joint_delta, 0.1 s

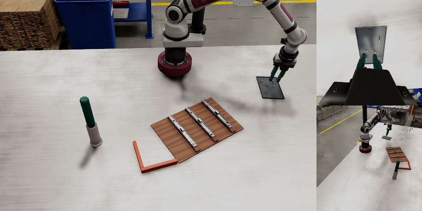R joints -63 52 79 -6 62 53, 179 437 811, -16 1 -99, -23 -97 2, 21. Camera 1082 -115 1591, -70 2 -72, 3 100 0

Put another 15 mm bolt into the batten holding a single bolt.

R475518499540482480500
